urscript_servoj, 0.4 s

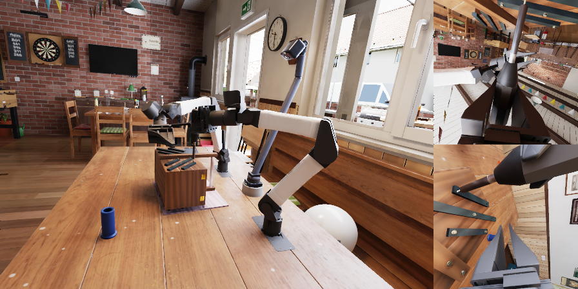R joints 27 22 78 34 34 57, 391 51 257, -1 92 -39, 7 38 92, 14. L joints 45 -33 121 12 90 0, 311 53 313, 71 -69 -16, 70 72 -1, 34. Camera 474 923 483, -28 -93 -24, -96 27 7
servoj([0.4733, 0.3793, 1.3538, 0.5888, 0.6000, 0.9922]) # right
rq_move(207) # right
servoj([0.7785, -0.5769, 2.1058, 0.2054, 1.5771, 0.0086]) # left
rq_move(139) # left

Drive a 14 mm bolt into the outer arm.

servoj([0.7785, -0.5764, 2.1059, 0.2045, 1.5771, 0.0086]) # left
rq_move(178) # left
